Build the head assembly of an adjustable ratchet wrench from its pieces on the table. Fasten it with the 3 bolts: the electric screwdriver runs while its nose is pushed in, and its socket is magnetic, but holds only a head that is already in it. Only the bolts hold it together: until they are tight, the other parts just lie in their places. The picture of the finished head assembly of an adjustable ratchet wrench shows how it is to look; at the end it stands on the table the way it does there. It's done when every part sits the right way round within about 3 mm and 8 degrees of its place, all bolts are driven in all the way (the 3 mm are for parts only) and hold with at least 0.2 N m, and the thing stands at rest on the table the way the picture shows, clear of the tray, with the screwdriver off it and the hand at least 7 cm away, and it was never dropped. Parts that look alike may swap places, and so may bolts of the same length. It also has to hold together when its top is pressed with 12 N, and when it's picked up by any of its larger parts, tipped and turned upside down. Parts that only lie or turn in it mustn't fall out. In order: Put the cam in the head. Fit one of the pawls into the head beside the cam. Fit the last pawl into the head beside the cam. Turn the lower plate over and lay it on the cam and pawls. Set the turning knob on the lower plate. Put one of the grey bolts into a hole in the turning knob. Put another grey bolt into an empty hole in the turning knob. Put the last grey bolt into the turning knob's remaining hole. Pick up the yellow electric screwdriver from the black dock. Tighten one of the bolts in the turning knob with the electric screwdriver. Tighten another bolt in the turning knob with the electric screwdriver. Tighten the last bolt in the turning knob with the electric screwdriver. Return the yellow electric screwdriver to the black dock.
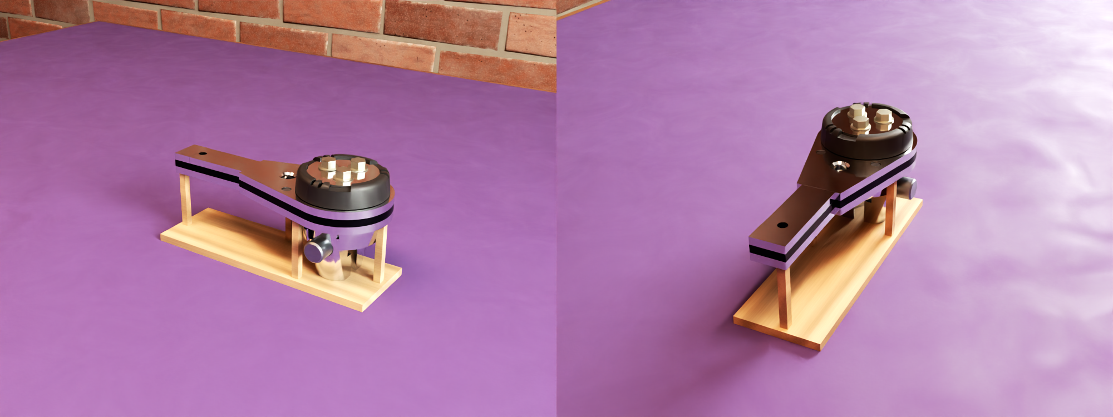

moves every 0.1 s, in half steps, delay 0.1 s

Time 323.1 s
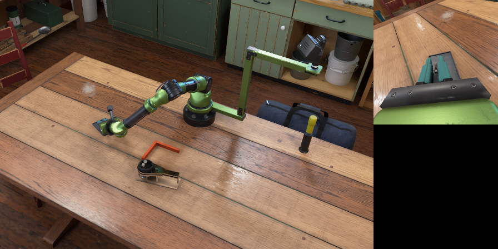C540 R406823633448544573582500558017e494747598

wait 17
R500502500
R499508498
R496514495500498500500
R496518495
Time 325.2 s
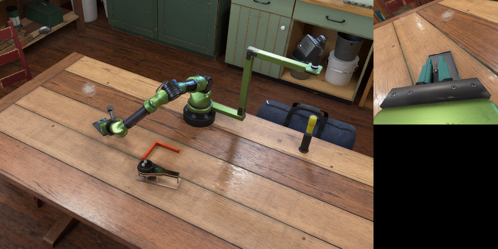C540 R406824633448544573581500558017e494748598

R498520499
R498518501
R499512498
R499508498
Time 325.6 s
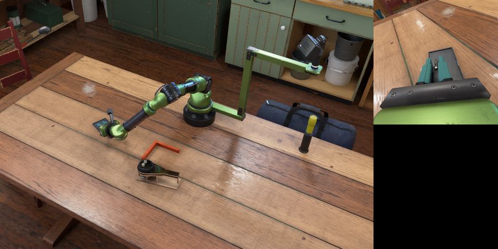C540 R405828632447544573581500559017e493751597

hold
hold
R501500502500500500483
hold
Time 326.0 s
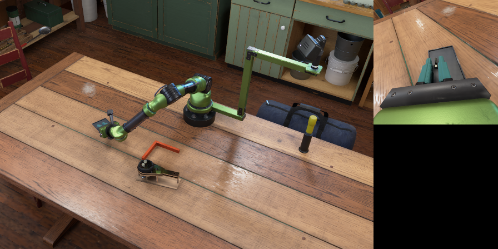C540 R405829632447544573581500559017e492751597

R500498500
hold
hold
hold
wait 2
